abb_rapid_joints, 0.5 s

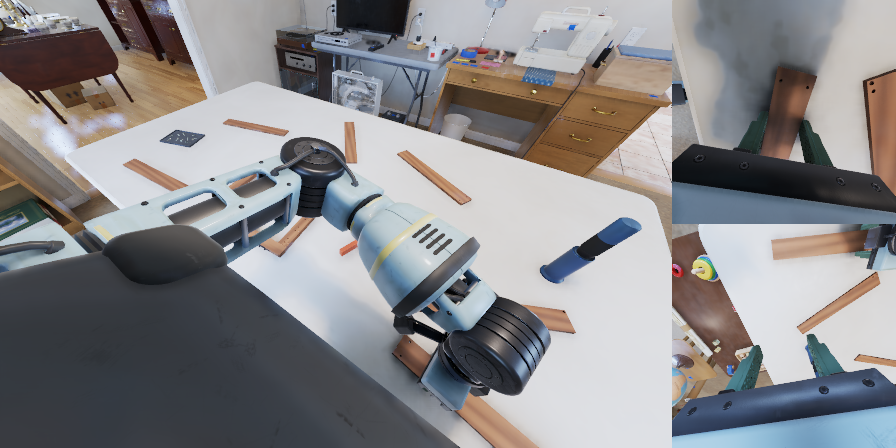R joints 143 68 -81 125 -76 103 -121, 415 -310 1049, 21 0 -98, 0 100 0, 62. L joints 112 2 -99 108 79 -83 9, 340 -63 777, 0 0 -100, 99 -14 0, 44. Torso joints 351. Base. Head 35 50. Camera 196 44 1247, 53 37 -77, 57 -82 0
T_ROB_R: MoveAbsJ [142.7,68.3,-80.7,125.3,-76.2,102.7,-121.1], vmax, fine, tool0;
T_ROB_R: g_MoveTo 62.0;
T_ROB_L: MoveAbsJ [112.0,2.5,-99.5,108.2,78.6,-83.5,9.4], vmax, fine, tool0;
T_ROB_L: g_MoveTo 44.1;
Set_torso [351.3];
Set_base [0.0,0.0,0.0];
Set_head [34.9,50.0];

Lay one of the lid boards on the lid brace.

T_ROB_R: MoveAbsJ [142.7,68.2,-80.7,125.3,-76.2,102.7,-121.1], vmax, fine, tool0;
T_ROB_L: MoveAbsJ [115.8,6.4,-94.6,113.2,83.4,-87.3,12.8], vmax, fine, tool0;
T_ROB_L: g_MoveTo 38.2;
Set_base [0.0,0.2,0.0];
